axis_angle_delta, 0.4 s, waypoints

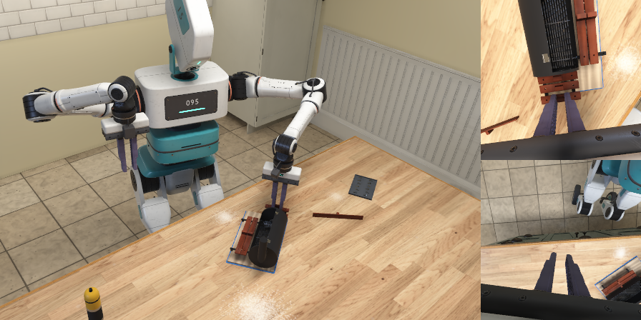R 368 -291 297, 0 0 -100, -4 100 0, 21. L 470 209 67, 0 0 -100, -65 -76 0, 17. Base. Camera 1522 -521 1094, -74 39 -55, 44 90 6

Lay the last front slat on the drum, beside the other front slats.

right position: -0.1 0.0 0.1; rotation: 0.10 0.82 -0.56 0.5
left position: 0.1 -0.1 -0.5; rotation: -0.47 -0.66 -0.58 0.3; gripper: 0.0
base: 0.0 0.0 0.0
